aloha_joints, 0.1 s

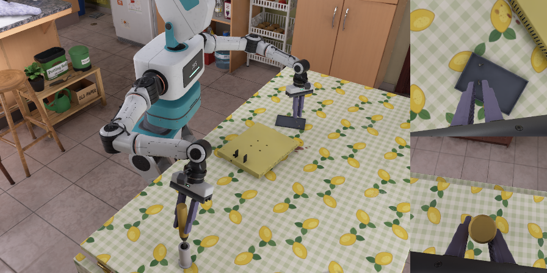R joints 99 82 -92 87 -112 103 -76, 386 -644 196, -9 -39 -92, -97 23 0, 31. L joints 73 48 -79 73 83 -80 -24, 562 330 46, 7 -9 -99, -74 -67 1, 15. Torso joints 327. Base. Camera 769 -1335 1153, -31 73 -61, 92 39 -2
[1.281, 0.834, -1.379, 1.270, 1.451, -1.388, -0.420, 0.12, 1.720, 1.437, -1.608, 1.513, -1.960, 1.791, -1.334, 0.24, 0.327, 0.000, 0.000, 0.000]

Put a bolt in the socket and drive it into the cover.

[1.238, 0.875, -1.335, 1.296, 1.501, -1.298, -0.571, 0.07, 1.785, 1.408, -1.546, 1.482, -1.981, 1.911, -1.390, 0.00, 0.327, 0.000, 0.000, 0.000]
